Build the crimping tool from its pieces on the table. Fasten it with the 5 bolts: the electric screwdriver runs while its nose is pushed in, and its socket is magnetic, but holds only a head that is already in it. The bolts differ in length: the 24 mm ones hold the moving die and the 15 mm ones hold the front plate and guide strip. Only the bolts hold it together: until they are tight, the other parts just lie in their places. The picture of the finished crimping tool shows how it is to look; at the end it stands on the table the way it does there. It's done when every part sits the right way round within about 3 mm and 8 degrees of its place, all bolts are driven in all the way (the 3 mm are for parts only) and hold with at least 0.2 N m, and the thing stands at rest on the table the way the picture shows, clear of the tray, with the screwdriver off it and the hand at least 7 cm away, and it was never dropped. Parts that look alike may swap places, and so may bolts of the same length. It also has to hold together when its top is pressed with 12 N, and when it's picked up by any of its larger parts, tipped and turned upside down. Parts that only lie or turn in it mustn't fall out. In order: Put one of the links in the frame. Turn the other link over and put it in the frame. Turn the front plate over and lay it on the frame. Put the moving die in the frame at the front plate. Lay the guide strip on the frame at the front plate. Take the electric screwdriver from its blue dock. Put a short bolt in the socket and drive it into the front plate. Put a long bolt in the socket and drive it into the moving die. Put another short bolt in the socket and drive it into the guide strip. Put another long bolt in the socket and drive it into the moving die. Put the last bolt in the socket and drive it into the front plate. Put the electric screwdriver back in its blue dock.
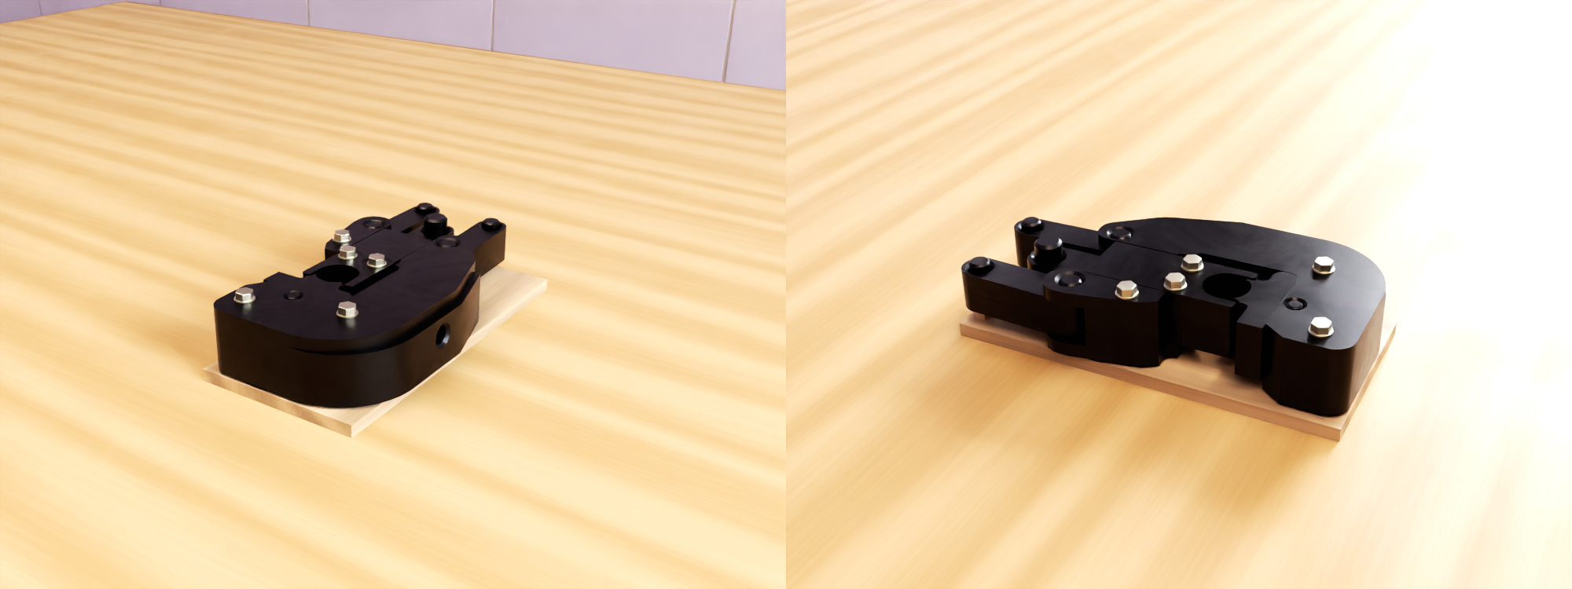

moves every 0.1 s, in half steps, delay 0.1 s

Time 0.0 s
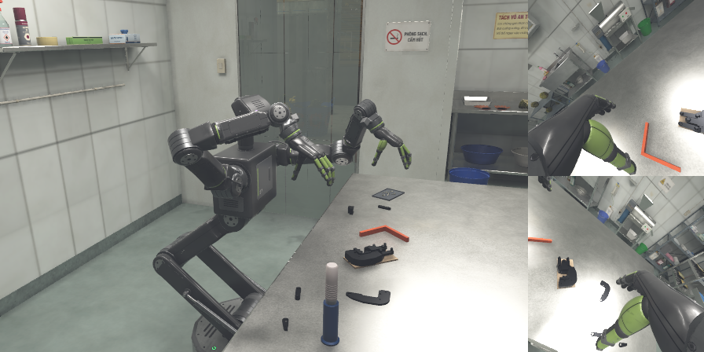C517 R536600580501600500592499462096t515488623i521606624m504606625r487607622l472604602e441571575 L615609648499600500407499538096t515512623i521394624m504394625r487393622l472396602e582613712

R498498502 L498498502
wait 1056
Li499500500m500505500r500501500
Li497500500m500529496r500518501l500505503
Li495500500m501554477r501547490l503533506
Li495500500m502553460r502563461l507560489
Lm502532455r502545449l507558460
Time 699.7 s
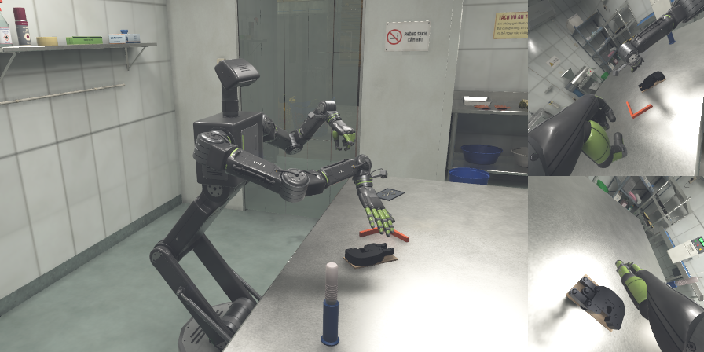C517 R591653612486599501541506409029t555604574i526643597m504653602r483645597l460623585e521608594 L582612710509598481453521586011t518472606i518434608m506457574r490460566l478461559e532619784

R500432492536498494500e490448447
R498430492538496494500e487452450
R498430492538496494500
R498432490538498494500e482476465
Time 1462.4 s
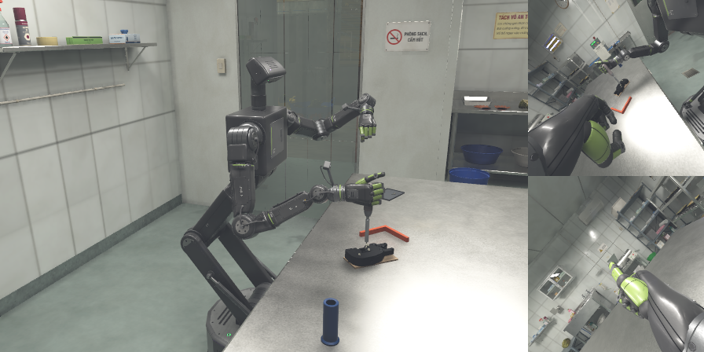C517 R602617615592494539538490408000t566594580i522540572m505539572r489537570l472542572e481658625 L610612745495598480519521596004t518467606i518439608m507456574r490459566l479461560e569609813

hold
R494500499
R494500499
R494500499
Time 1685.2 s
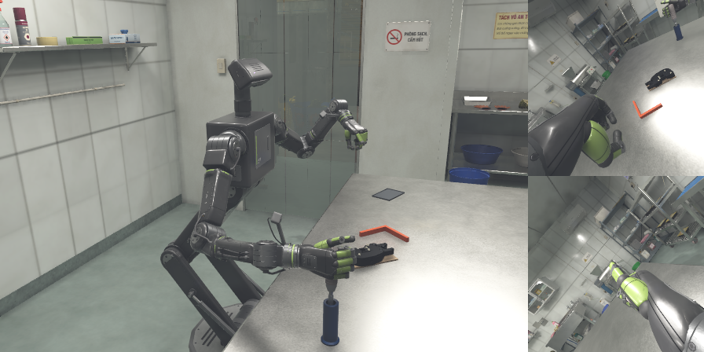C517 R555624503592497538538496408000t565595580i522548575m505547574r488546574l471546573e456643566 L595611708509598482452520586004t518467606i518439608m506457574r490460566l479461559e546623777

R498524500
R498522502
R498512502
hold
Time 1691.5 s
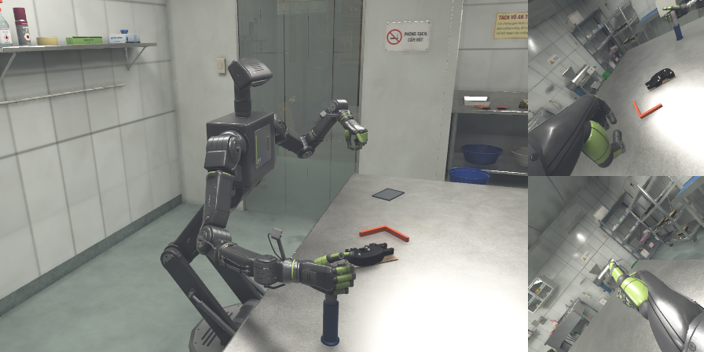C517 R555631504592498539538495408000t565595580i522548574m505547574r488546574l471546573e459646569 L595611708509598482452520586004t518467606i518439608m506457574r490460566l479461559e546623777

Rt496504498i500513530m500503522r500498508l500500501
Rt493507496i501553542m500536548r500518535l500505516
Rt493507496i504589518m499587538r497561543l496537529
Rt497504496i504578495m499598508r495593519l490569515
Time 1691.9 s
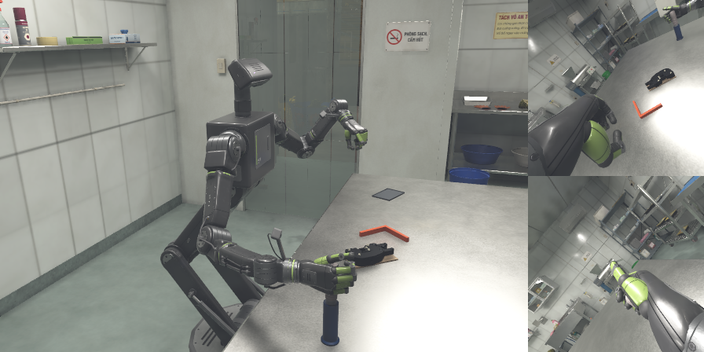C517 R555631504592497539539495408000t562599577i522577615m504562613r489551598l471548583e459646569 L595611708509598482452520586004t518467606i518439608m506457574r490460566l479461559e546623777

Rt496503498i503542482m501571481r494578493l490566498
Ri501512490l493541483
Rt495502499i501506494m500509491r499511490
Rt497502499r500507493l499505494
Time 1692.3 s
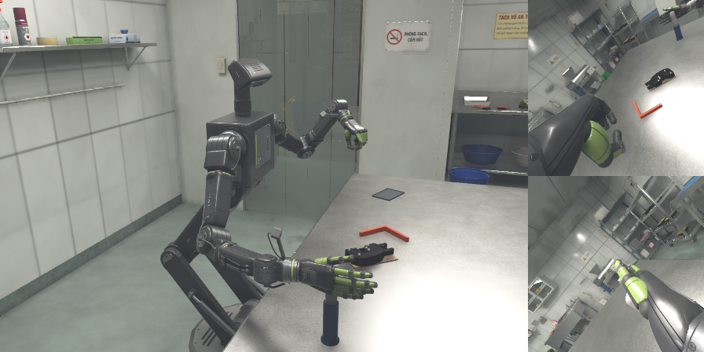C517 R555631504592498539538495408026t558603574i526639601m504650606r483638605l461618591e458645568 L595611708509598482452520586004t518467606i518439608m506457574r490460566l479461559e546623777

Rt497501500
R500500500t497501500i500501499m500501499
R492500492t497500501r500501498
R483498479r499502498
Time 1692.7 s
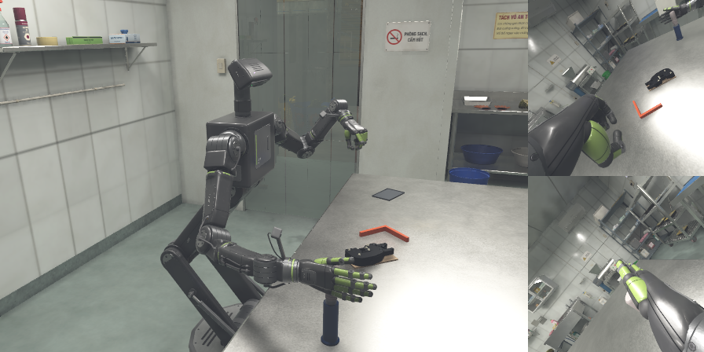C517 R555631504592498539538495408028t555605574i527643597m504653602r483645598l460623585e458645568 L595611708509598482452520586004t518467606i518439608m506457574r490460566l479461559e546623777

R471496463t500499501r500501499
R461496453t502499500r500499501
R453496447r500499501
R450498443t502500500r500499501
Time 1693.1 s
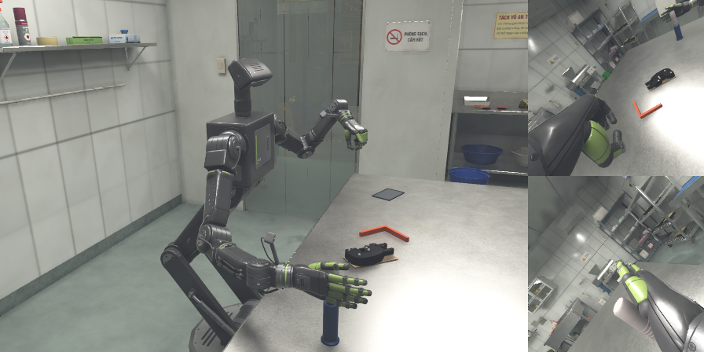C517 R548631495592498539539495408029t554604574i527643597m504653602r482645597l460623585e460641564 L595611708509598482452520586004t518467606i518439608m506457574r490460566l479461559e546623777

R457498452
R469498464
R483496479
Rt501500500
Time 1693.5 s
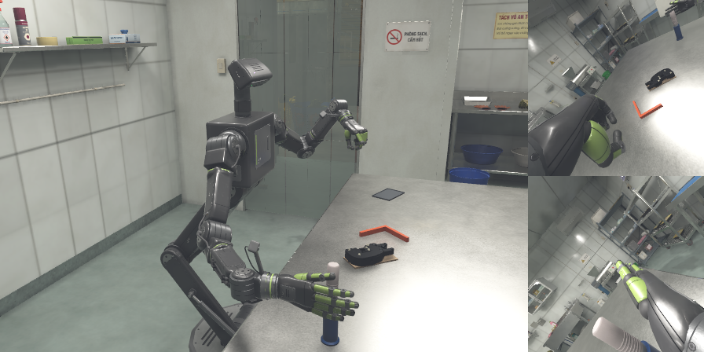C517 R541631486592497539539495408029t556604575i527643597m504653602r482645597l460623585e461637560 L595611708509598482452520586004t518467606i518439608m506457574r490460566l479461559e546623777

hold
hold
R498498502
Rt498501500
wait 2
Rt501500500
hold
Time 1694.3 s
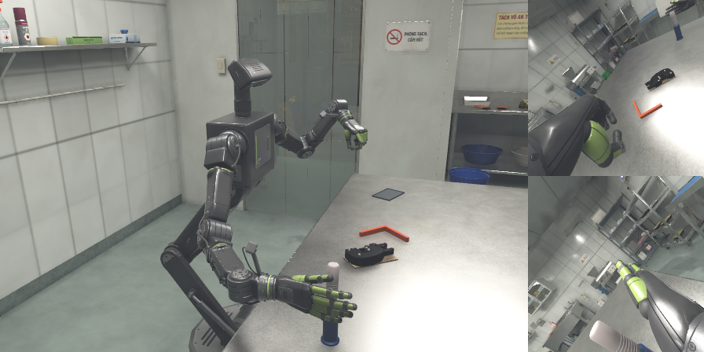C517 R540631485592498539538495408030t557603574i527643597m504653602r482645598l460623585e461636559 L595611708509598482452520586004t518467606i518439608m506457574r490460566l479461559e546623777

hold
Rt499500500
Rt498501500
hold
Rt499500500
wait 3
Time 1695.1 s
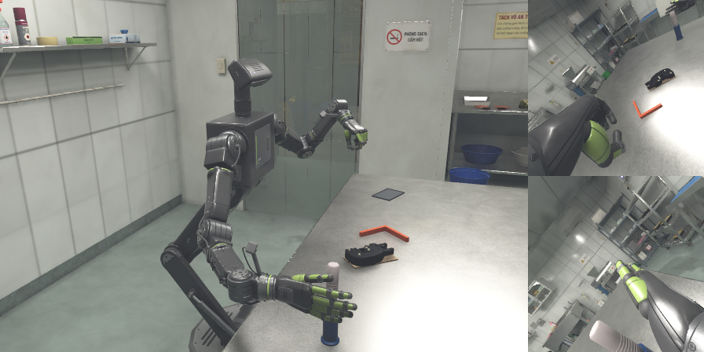C517 R540631485592498539538495408029t555604574i527643597m504653602r482645598l460623585e461636559 L595611708509598482452520586004t518467606i518439608m506457574r490460566l479461559e546623777

hold
Rt500501500
hold
hold
hold
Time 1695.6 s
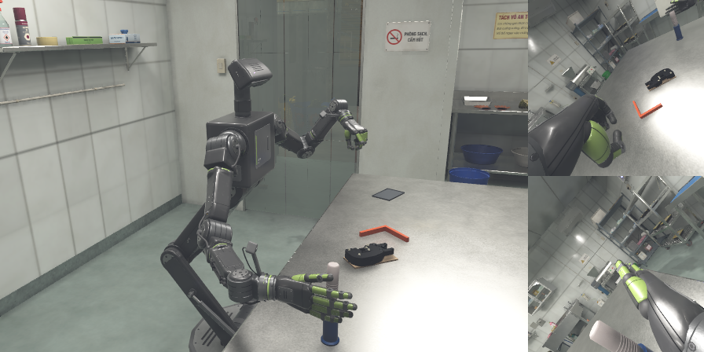C517 R540631485592498539538495408029t556604574i527643597m504653602r482645598l460623585e461636559 L595611708509598482452520586004t518467606i518439608m506457574r490460566l479461559e546623777

hold
hold
hold
hold
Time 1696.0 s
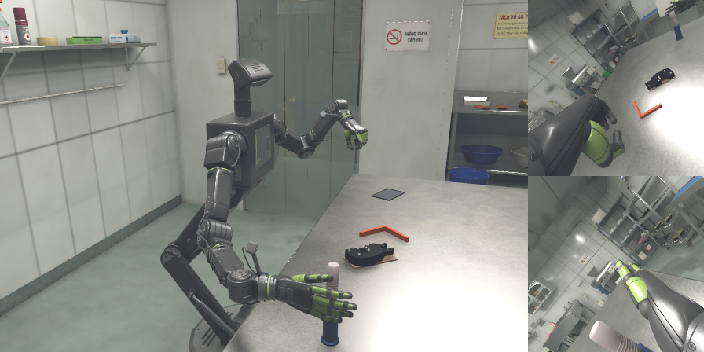C517 R540631485592498539538495408029t556604574i527643597m504653602r482645598l460623585e461636559 L595611708509598482452520586004t518467606i518439608m506457574r490460566l479461559e546623777

hold
hold
hold
hold
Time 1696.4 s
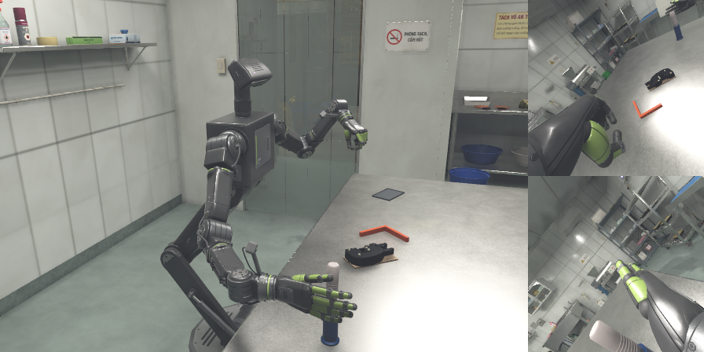C517 R540631485592498539538495408029t556604574i527643597m504653602r482645598l460623585e461636559 L595611708509598482452520586004t518467606i518439608m506457574r490460566l479461559e546623777

done
